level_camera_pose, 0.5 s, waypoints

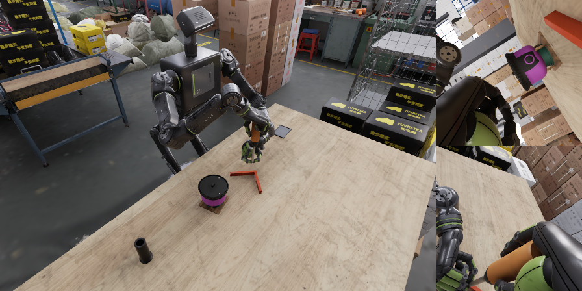R 147 582 778, 3 100 3, 98 -3 18, 28, tips 15 24 124, 24 67 125, 6 67 125, -10 43 56, -21 41 51. L 145 744 773, 4 14 -99, 100 2 5, 0, tips 18 -38 106, 20 -51 108, 7 -45 64, -10 -42 57, -22 -41 52. Base. Camera 884, -1 64 77, 100 1 0
R537646445503600503598497518028t500500500i500500500m500500500r500500500l500500500 L536686443504514401600502505000t500500500i500500500m500500500r500500500l500500500 B500500500

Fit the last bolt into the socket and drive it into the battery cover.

R537645444502600503594497534013t503521494i498489497m500491497l501499501 Lt499497499i500503498
